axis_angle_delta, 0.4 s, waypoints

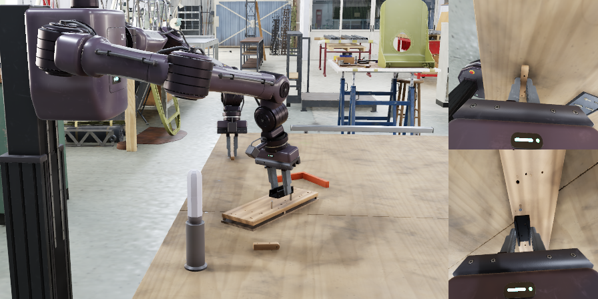R 559 6 828, 14 20 -97, -83 56 0, 29. L 377 615 777, 3 -23 -97, 99 13 0, 12. Base. Camera 558 -1449 1265, -10 97 -22, 99 10 0

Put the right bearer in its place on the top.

right position: -0.1 0.1 -0.2; rotation: 0.29 -0.93 0.24 0.1; gripper: 0.0
left position: 0.0 0.0 0.0; gripper: 0.0
base: 0.0 0.0 0.0
